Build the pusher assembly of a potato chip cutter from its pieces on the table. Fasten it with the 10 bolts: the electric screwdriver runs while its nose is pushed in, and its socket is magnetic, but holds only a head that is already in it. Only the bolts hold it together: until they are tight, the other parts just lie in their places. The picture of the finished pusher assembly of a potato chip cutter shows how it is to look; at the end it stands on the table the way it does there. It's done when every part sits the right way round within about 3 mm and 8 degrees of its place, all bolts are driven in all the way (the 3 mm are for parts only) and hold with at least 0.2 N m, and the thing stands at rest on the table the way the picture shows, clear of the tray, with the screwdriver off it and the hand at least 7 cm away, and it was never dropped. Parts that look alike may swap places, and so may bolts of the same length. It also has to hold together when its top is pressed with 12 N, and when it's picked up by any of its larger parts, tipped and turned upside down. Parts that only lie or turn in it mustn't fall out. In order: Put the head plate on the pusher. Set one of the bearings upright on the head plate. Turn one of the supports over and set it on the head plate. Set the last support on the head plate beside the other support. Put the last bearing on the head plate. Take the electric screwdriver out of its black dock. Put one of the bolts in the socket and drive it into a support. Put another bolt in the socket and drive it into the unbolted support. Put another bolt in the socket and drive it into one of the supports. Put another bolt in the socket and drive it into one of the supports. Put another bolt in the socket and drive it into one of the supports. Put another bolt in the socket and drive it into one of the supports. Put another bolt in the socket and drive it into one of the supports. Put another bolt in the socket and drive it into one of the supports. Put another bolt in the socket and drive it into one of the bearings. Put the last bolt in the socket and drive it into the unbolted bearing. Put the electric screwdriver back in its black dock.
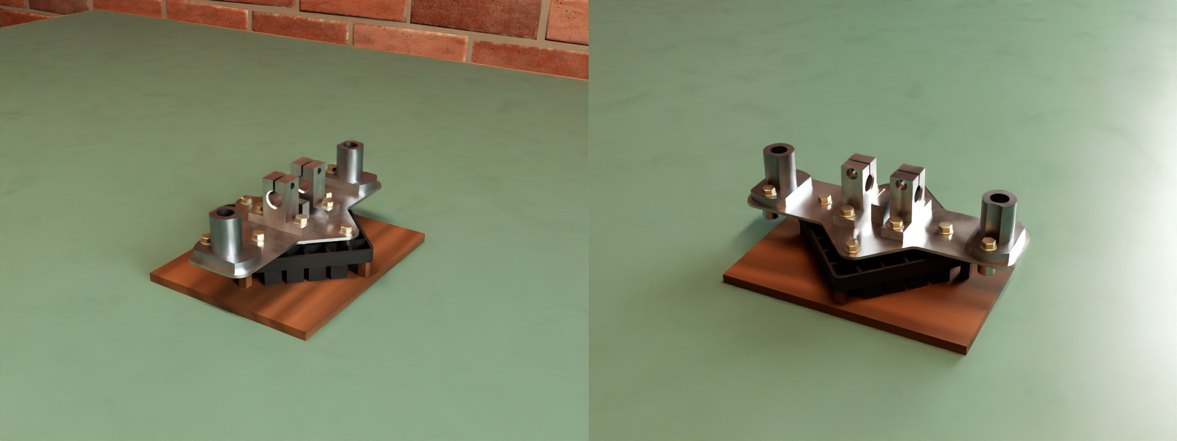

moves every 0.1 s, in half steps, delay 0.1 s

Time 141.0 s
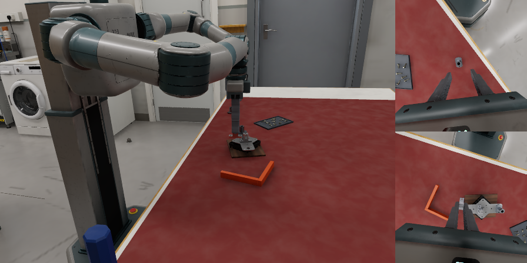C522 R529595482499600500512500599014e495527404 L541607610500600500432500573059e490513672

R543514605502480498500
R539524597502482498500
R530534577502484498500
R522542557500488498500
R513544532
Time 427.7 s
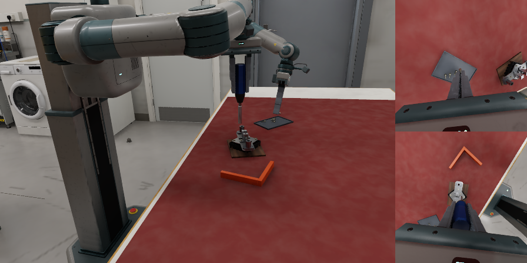C522 R534567496500600500400500498034e503511417 L580609557477593473460465415003e534516628

R498496500500498500500 L469480465454546485500
R500496502500496500500 L469486465453544481500
R508494512500488500500 L469490467453542479500e479538533
R517492524500476500500 L469490467451542477500
R527490537500462500500 L471490467451540475500
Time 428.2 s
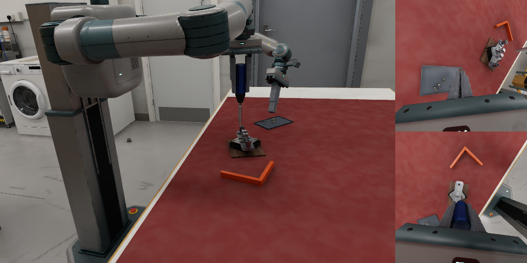C522 R535567498499600500400499490034e504511420 L573606548475581447427448455003e528524637

R537488549500450498500 L471488467451538471500
R544488557500442498500 L469490467453536469500
R548488559500440498500 L469486467453534467500
R548488559500438498500 L471484467453532465500
R548488559500438498500 L471480469453530463500
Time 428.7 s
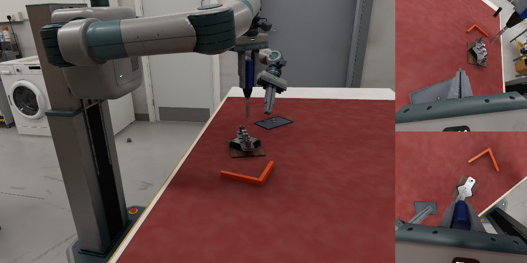C522 R545565509499600500411499454034e509510435 L567604542475566429410457493003e522534643

R548488559500438498500 L469480469453528463500
R548486559500438498500 L469478469453526461500
R548486559502438498500 L473480471455522463500e480544503
R548488559502438498500 L477482477461518467500
R544488555500444498500 L482486482471512475500
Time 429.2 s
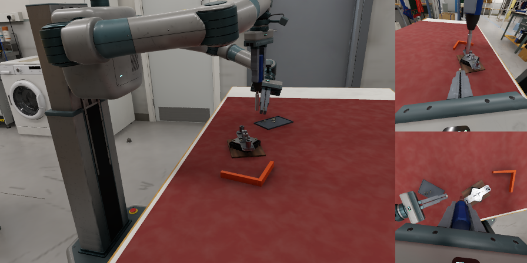C522 R556563523499600500444500417034e512507453 L562600535475545414403488522003e517544646

R537490547500452498500 L486492488484508484500
R527490535500464498500 L492494494492504492500
R515492520502478498500
R504494508500488498500
hold
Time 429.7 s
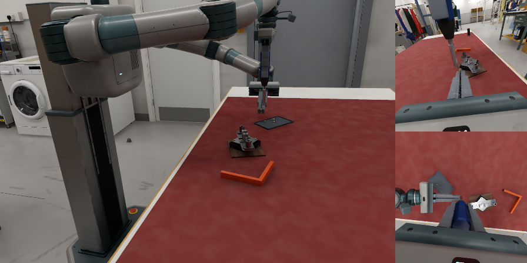C522 R563562532500600500472500404034e513506463 L560599534475538411404500527003e515546646

R498494500
hold
hold
hold
hold
